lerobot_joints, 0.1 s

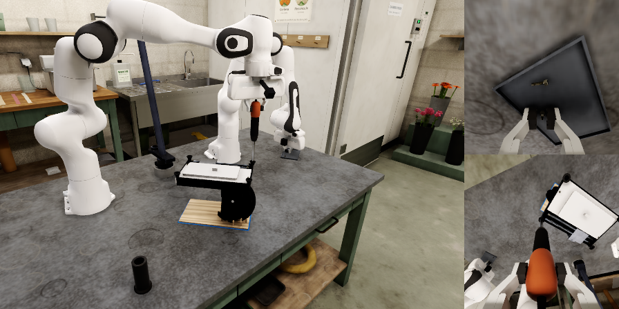R joints 29 16 25 88 -8 77 -106, 478 129 412, 2 -1 -100, -34 -94 0, 34. L joints -54 20 -4 158 28 2 -175, 219 686 16, 0 0 -100, 100 -1 0, 12. Camera 1133 -550 649, -69 60 -41, 65 76 2
{"right_j1.pos": 28.6, "right_j2.pos": 15.9, "right_j3.pos": 24.8, "right_j4.pos": 87.7, "right_j5.pos": -8.1, "right_j6.pos": 77.2, "right_j7.pos": -105.8, "right_grip.pos": 43, "left_j1.pos": -53.7, "left_j2.pos": 19.8, "left_j3.pos": -3.7, "left_j4.pos": 158.0, "left_j5.pos": 27.9, "left_j6.pos": 2.4, "left_j7.pos": -175.2, "left_grip.pos": 15}

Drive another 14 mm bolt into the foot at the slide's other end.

{"right_j1.pos": 28.6, "right_j2.pos": 15.9, "right_j3.pos": 24.8, "right_j4.pos": 87.5, "right_j5.pos": -8.1, "right_j6.pos": 77.4, "right_j7.pos": -105.8, "right_grip.pos": 0, "left_j1.pos": -53.7, "left_j2.pos": 19.8, "left_j3.pos": -3.8, "left_j4.pos": 158.0, "left_j5.pos": 27.9, "left_j6.pos": 2.4, "left_j7.pos": -175.2, "left_grip.pos": 15}
